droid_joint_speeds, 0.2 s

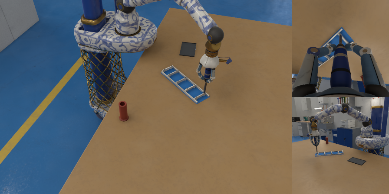R joints 17 56 -20 61 18 67 73, 596 -268 130, -2 1 -100, -32 -95 0, 21, tips 0 -20 146, 18 11 146, -13 7 146. Torso joints 524. Base. Camera 664 -1371 1056, -24 67 -71, 94 33 -1

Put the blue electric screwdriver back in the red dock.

[0.00, 0.00, 0.00, 0.00, 0.00, 0.00, 0.00, 0.85, 0.000, 0.000, 0.000, 0.000, 0.000, 0.000, 0.000, 0.000, 0.000, 0.000, 0.000, 0.000, 0.00]
